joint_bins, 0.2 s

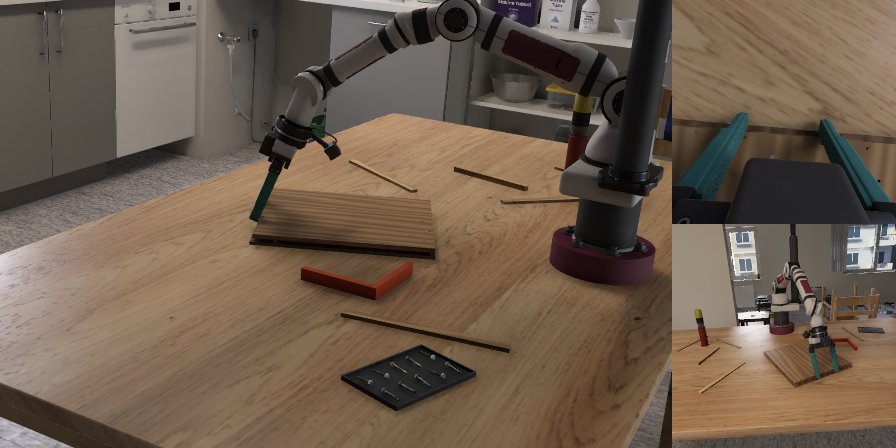R joints -14 64 62 -3 40 -27, 588 164 23, 31 15 -94, 43 -90 -1, 76. Camera -309 1556 567, 44 -84 -32, -87 -49 6

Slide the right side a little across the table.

129 121 145 133 117 128 242
